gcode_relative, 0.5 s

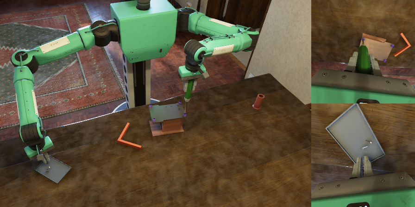R 507 -658 42, -1 1 -100, 31 -95 -1, 6. L 542 52 318, -1 0 -100, -9 -100 0, 29. Camera 1303 -425 1096, -65 27 -71, 36 93 2

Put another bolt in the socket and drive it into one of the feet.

T1 G91 G1 X0.0 Y0.0 Z0.0 A0.0 B0.0 C0.0 S7.8
T2 G91 G1 X0.0 Y-0.2 Z-9.9 A0.0 B0.0 C0.0 S1.1
